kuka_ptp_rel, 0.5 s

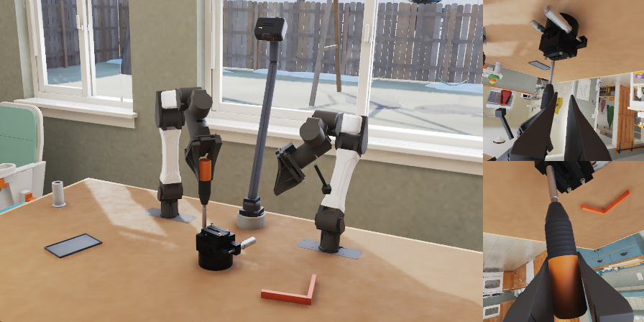R joints 48 2 76 59 90 0, 322 -10 268, 45 50 -73, -74 67 0, 36. L joints 6 -35 112 67 48 -43, 248 187 235, 36 -71 -60, 89 45 0, 17. Camera 1555 667 728, -87 -40 -28, -42 91 2

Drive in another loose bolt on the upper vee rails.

R: GRIP(25.9)
